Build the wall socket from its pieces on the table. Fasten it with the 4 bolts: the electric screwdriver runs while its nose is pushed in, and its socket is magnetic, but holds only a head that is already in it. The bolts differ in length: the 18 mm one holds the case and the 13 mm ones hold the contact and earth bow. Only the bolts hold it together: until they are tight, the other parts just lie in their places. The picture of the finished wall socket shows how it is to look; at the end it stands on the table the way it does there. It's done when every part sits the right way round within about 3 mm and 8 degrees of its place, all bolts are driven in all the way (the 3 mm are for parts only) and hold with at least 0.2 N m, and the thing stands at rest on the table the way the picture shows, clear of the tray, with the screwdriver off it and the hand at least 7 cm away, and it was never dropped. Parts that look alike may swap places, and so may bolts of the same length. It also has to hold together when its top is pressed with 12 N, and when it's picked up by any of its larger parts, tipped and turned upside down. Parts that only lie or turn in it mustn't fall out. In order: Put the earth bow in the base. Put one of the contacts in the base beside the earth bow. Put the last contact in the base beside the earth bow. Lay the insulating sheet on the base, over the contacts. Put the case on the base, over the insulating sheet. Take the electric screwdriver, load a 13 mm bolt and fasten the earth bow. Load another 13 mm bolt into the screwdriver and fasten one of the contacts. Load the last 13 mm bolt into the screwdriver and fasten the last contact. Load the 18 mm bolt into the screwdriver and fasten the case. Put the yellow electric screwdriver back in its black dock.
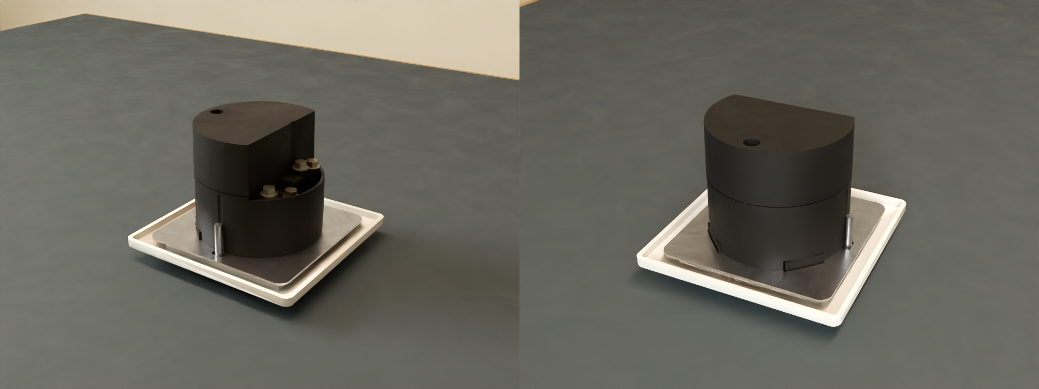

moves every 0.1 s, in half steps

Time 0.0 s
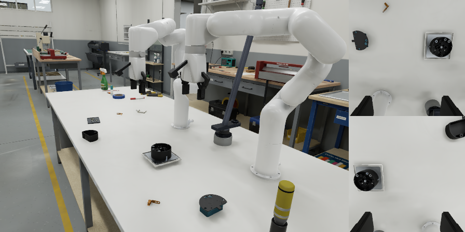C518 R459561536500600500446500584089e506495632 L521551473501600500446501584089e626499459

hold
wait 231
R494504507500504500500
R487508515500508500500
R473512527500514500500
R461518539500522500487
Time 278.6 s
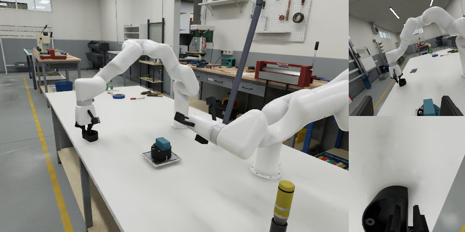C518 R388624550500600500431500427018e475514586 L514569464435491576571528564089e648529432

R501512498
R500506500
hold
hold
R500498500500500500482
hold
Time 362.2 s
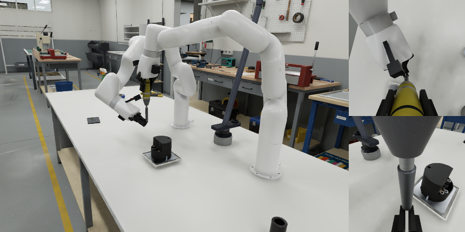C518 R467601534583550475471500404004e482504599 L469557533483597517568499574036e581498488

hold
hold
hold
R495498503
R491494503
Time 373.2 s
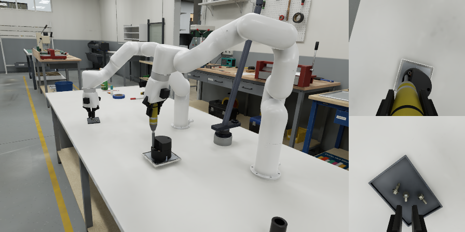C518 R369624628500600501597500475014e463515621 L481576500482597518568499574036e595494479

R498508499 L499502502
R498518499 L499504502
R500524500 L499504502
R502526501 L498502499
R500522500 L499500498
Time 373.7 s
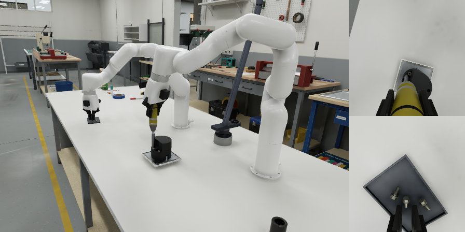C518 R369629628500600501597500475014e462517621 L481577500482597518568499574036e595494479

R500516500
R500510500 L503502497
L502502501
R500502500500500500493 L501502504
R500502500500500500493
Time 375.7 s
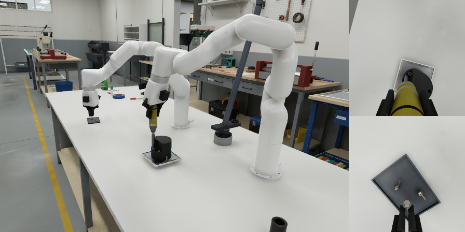C518 R369621627500600500597500475004e464514621 L480579500482597518568499574036e594494480

hold
L501510498
L501510498
L501512498
hold
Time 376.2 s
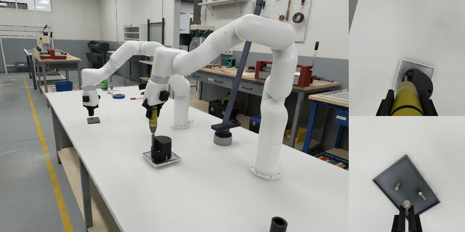C518 R368621628500600500597500475004e464514621 L480579500482597518568499573036e594494480

hold
hold
hold
L502512501
hold
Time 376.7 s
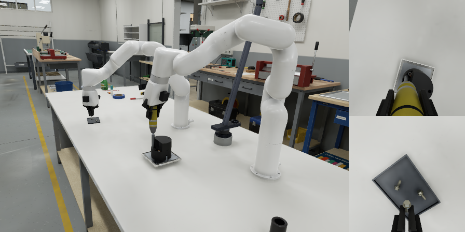C518 R368621628500600500597500475004e464514621 L480579500482597518568499574036e594494480

hold
hold
hold
hold
hold
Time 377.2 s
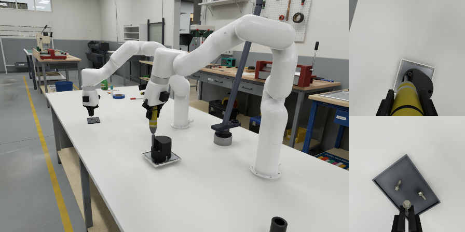C518 R368621628500600500597500475004e464514621 L481580500482597518568499574036e594494480

hold
hold
hold
hold
hold
L502504499
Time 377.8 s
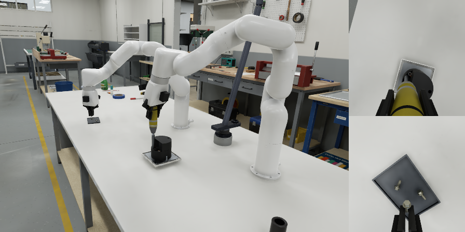C518 R368621628500600500597500475004e464514621 L481579500482597518568499574036e594494480

L502500501
L502498501
L500498500
L500498500
hold
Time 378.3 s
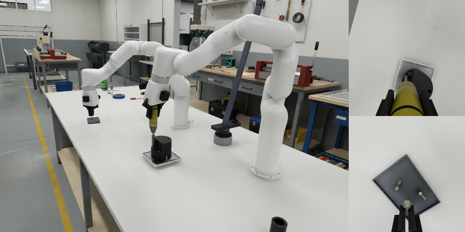C518 R368621628500600500597500475004e464514621 L481579500482597518568499574036e595494479

hold
hold
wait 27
L500492500
L498478499
L498468499
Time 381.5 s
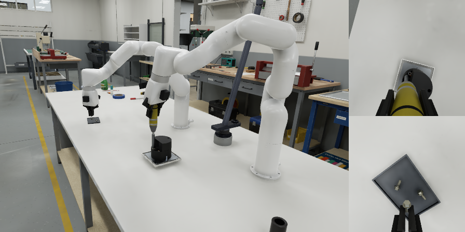C518 R368621628500600500597500475004e464514621 L480576500481597518568499574036e595494479

L498474499
hold
hold
L498494499
hold
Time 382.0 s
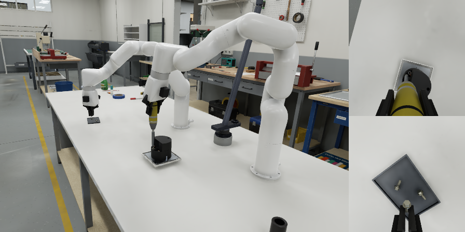C518 R368621628500600500597500475004e464514621 L480575500482597518568499574036e595494479

hold
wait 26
R503498497498502499500
R509496492496506499500 L500492500
R515494484495512496500 L500484500
R528492471492522491500 L500470500
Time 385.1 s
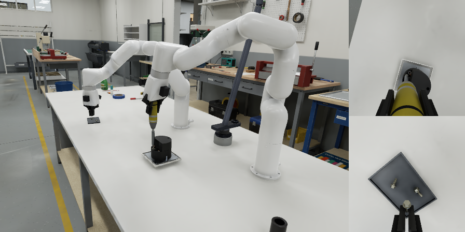C518 R370620626501600498596498471004e465513621 L480573500482597518568499574036e596494479

R541488454488532486500 L499458504500502500500
R553484441484540483500 L493446508500508500500
R562484431482548478500 L489440517498516499500
R565488423480550475500 L480436525496524499500
R567488424481552473500 L473436536496534499500
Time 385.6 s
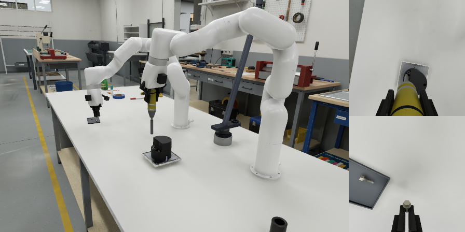C518 R384617610514597481576477439004e471509619 L478560503484597519575500566036e594494480

R569486424483552468500 L467440542496542499500
R569482429485550466500 L465454546497548497500
R571482431488548465500 L465470548499554498500
R573486430488548463500 L466478544500558500500
R572488428489546459500 L467488542500560500500
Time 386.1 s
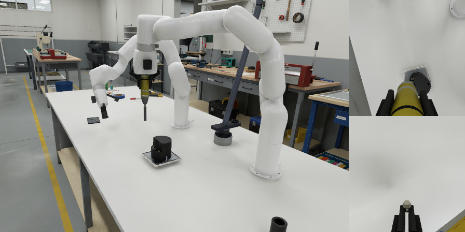C518 R403613590527587459530451418004e478504617 L469549515495598521597499526036e577499485

R570486427490546457500 L467492542502562499500
R571484423490544455500 L467494540504562499500
R572484426493542452500 L470496537504556499500
R573482424494538450500 L473494534504546501500
R574482426494536450500 L481500528504534501500
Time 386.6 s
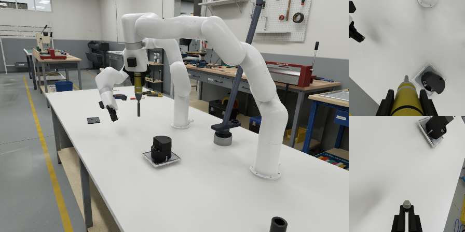C518 R422609570540569440474445420004e482502616 L461548525508597523596499474036e557512489

R571486429497534449500 L490500514502518501500
R569488429497532447500 L494500507502510501500
R565486428500530446500
R561486429500528446500
R558486425500524446500
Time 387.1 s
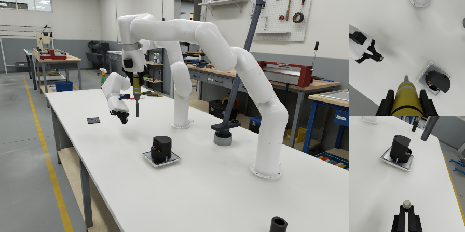C518 R440605551548546426431468435004e484501613 L460549527510597524593499464036e553516490

R557488427499520448500
R556490431501516456500
R554492437500512465500
R547494447501508477500
R537498461500506487500
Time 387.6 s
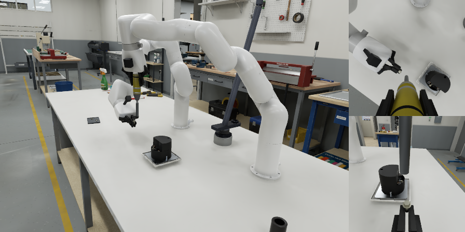C518 R454602533552528419416498445004e483502610 L460549527510597524593499464036e553516490

R522496475
R512498487
R502498494500500500500
R502500499
hold
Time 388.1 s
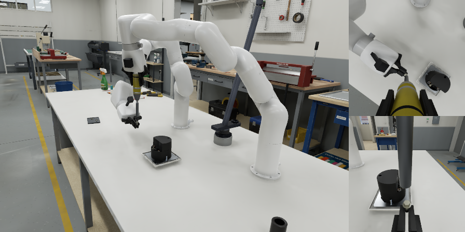C518 R458602529552526418415500447004e484501609 L460549527510597524593499464036e553516490

hold
hold
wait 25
L500504500
L498512499
L498520501
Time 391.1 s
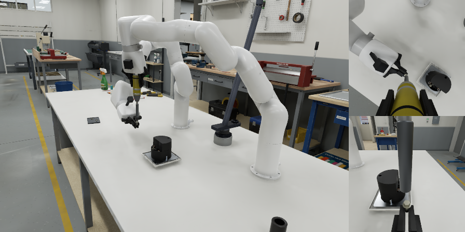C518 R457602529551526418415500447004e484501609 L460551527510597524593499464036e553515490

L497522503
L499516502
L500508500
hold
hold
L500500500
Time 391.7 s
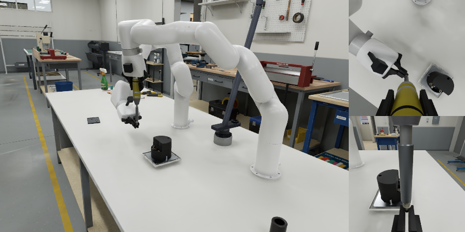C518 R457602529551526418415500447004e484501609 L459554527510597524593499464036e555514489

hold
hold
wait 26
L500500500
L500502500
L500502500
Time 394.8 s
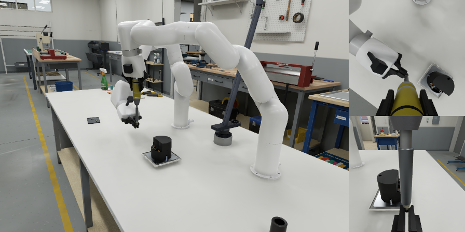C518 R457602529551526418415500447004e484501609 L459555528510597524593499464036e555514489

L501502498
L501502498
L500504500500494500500
L500502500500484500500
L500504500500476500500
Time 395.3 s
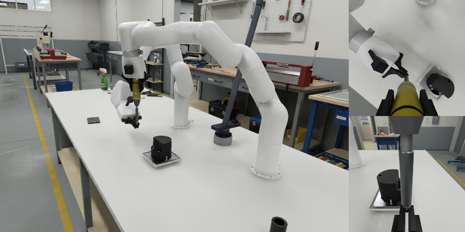C518 R458602529551526418415500447004e484501609 L459556527508597525596500472036e556512489

L500504500500474500500
L500502500500476500500
L500502500500476500500
L500502500500476500500
L499502502500476500500
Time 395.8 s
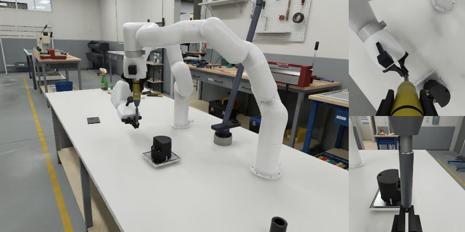C518 R457602529551527418415500447004e484501609 L459556527502597526600500492036e561508489

L499500502500476500500
L499500502500476500500
L500500500500476500500
L500500500500476500500
L500500500500476500500
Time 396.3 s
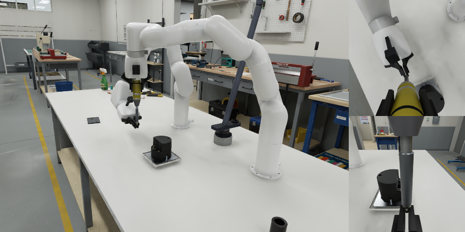C518 R458602529552527419415500447004e484501609 L459556528496597525599500517036e565506489

L499500502500476500500
L498500501500476500500
L498500499502476501500
L500500500502474501500
L499500502500476500500
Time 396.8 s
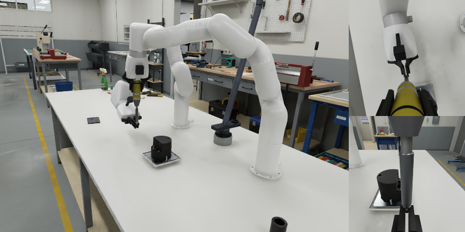C518 R457602529551527418415500447004e484501609 L459556528490597523592500539036e569504489

L499500502500476500500
L500500500500476500500
L498498499502474501500
L499500502500476500500
L499500502500476500500
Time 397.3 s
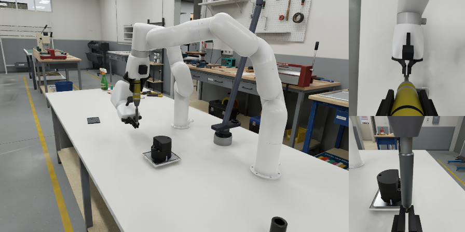C518 R457602529552527419415500447004e484501609 L459556528486597520581500559036e571502490

L500500500500476500500
L500500500502476501500
L498500499502476501500
L500500500500482500500
L499500502
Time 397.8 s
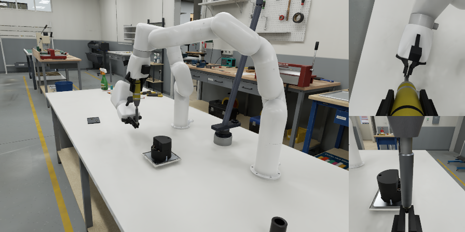C518 R458602529552527418415500447004e484501609 L459556528482597516568501573036e573501490

L500500500
hold
hold
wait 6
Le497500489
hold
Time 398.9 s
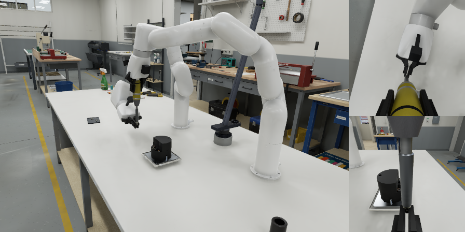C518 R457602529551527418415500447004e484501609 L458556528482597516568501573036e573501490

hold
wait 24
L500496500
L499492502
L499486502
L499480502
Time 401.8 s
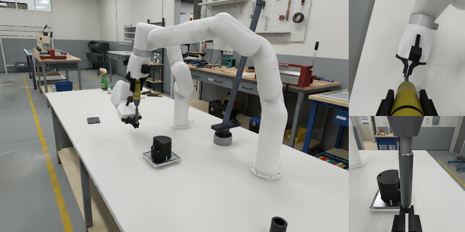C518 R457602529551526418415500447004e484501609 L459556528482597516568500573036e573501489

L498476499
L498476499
L500484500
hold
hold
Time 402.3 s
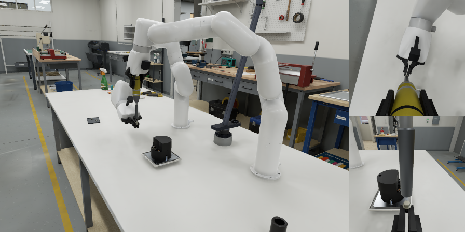C518 R457602529551526418415500447004e484501609 L458552528482597517568500573036e572502489

L500498500
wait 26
L500500500
L501504498
L502510499
L501512498
L501510498
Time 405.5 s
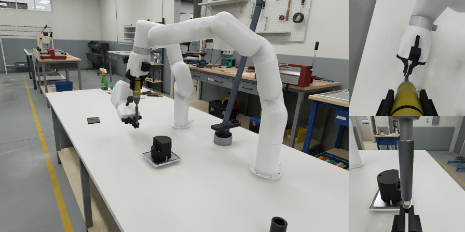C518 R457602529551526418415500447004e484501609 L458554528482597517568500573036e573501489

L501506498
hold
L500496500
hold
hold
L500498500
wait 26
L500500500
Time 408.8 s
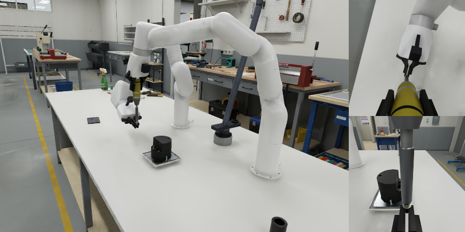C518 R457602529551526418415500447004e484501609 L458555528482597517568500573036e573501489

hold
L500502500
L500504500
hold
L502504501500502500500
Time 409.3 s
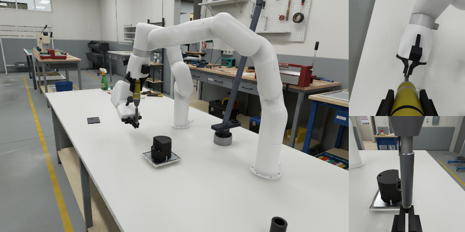C518 R457602529551526418415500447004e484501609 L458556528482597517568500573036e573501489

L502502499500510500500
L502504499500518500500
L501506498500524500500
L500504500500526500500
L502504501500524500500
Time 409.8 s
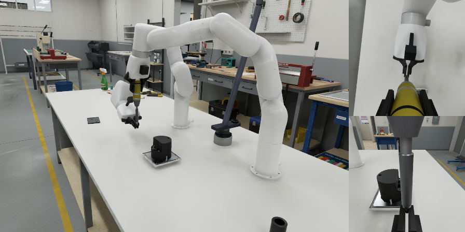C518 R457602529551527418415500447004e484501609 L459557528485597520579500561036e572502488

L502502501500524500500
L502502501500524500500
L500502500500524500500
L502502501500524500500
L500502500500524500500
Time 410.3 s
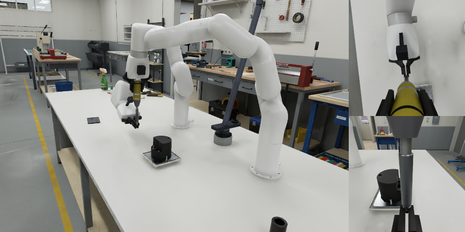C518 R458602529551527418415500447004e484501609 L459557528489597522591500542036e569503488

L502500501500524500500
L502496501500524500500
L502498501500524500500
L501498498500524500500
L501500498500524500500
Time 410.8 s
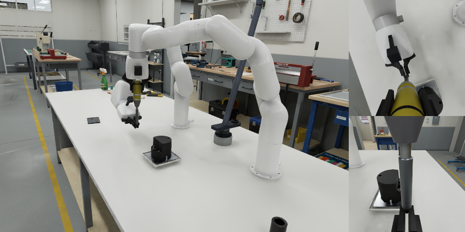C518 R458602529551526418415500447004e484501609 L459557528494597525598501520036e567504487

L502500499500524500500
L502500501498524499500
L502500501498526499500
L501500498501524498500
L501500496501524498500
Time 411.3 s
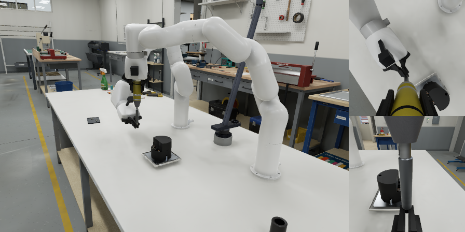C518 R458602529551526418415500447004e484501609 L460557528500597525600501497036e563507487

L502502499500524500500
L502502501498524499500
L501502498498524499500
L501502498500524500500
L501502498500524500500
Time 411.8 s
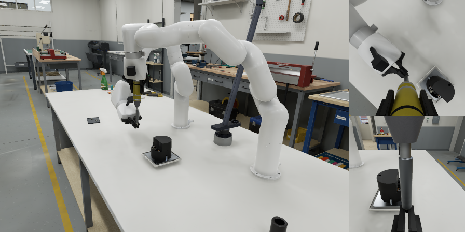C518 R457602529551527418415500447004e484501609 L460557527505597525597501475036e560509487

L502502501498522499500
L502502501498514499500
hold
hold
L501500498500500500500
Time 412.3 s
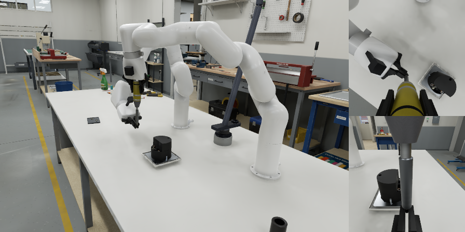C518 R458602529551527418415500447004e484501609 L460558527508597524594501465036e557511487

hold
hold
hold
hold
L500502500
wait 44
R500498500498500499508
hold
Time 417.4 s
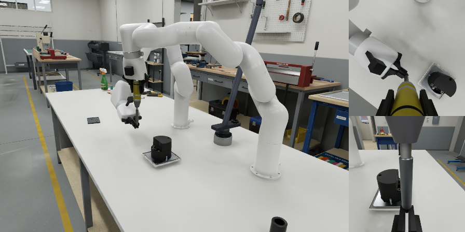C518 R458602529551526418415500447004e484501609 L460558527508597524594501465036e557511487

hold
hold
hold
R501496502
R498492506
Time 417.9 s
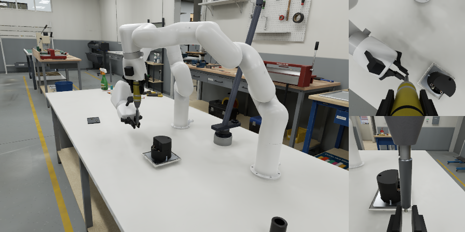C518 R458601529552526418416499447014e484501609 L460558527509597524594500465036e557511487

R490496518502502499500
R480498532507502498500
R467502548513504498500 L505494497
R454502562520504497500 L512498489
R445508571526508495500 L521496473500500500500
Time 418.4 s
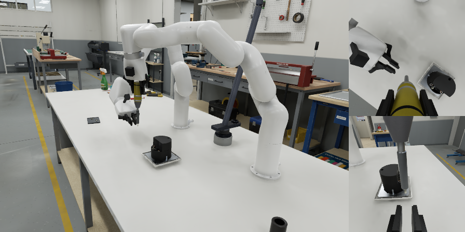C518 R451601539550533419414506449014e486500611 L461558526508597524593501465036e559510487

R437514577533510495500 L532498455
R434520582537512494500 L543498440
R435520583539512495500 L554500431501500498500
R435522583539514495500 L563500423
R434522580539516495500 L562498418
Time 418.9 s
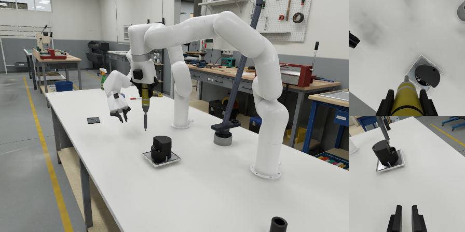C518 R434606561543555429410525465014e486500614 L474559510509597524594500465036e574500481

R431524577539518497500 L558500425
R426522578539518497500 L555508429499500498500
R426522580538520499500 L547516441
R428520581537520501500 L537524459
R431520584535522500500 L523534478501500498500
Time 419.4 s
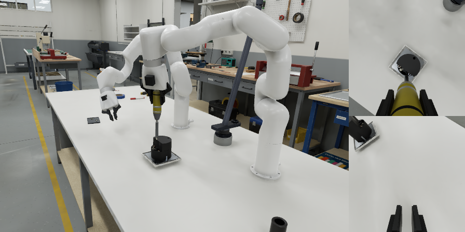C518 R415612583533576444407535492014e481502615 L487562494509597524594500465036e587495479

R434520589535524500500e481510509 L511538493
R436520587534524504500 L504538499
R433520584536524506500 L504534499
R432522582534526506500 L502524501
R428518581532526505500 L500514500
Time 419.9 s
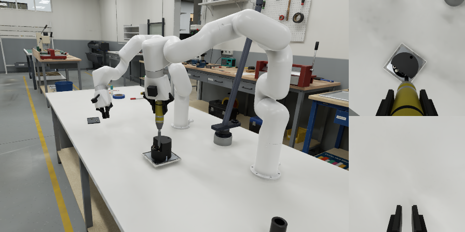C518 R397617606521591465408530524014e475506616 L489572492510596524594499465036e588495479

R425516582531528507500
R428516574530528511500 L500500500
R431518576530528511500 L500498500
R437518579528526512500
R443514573526524512500
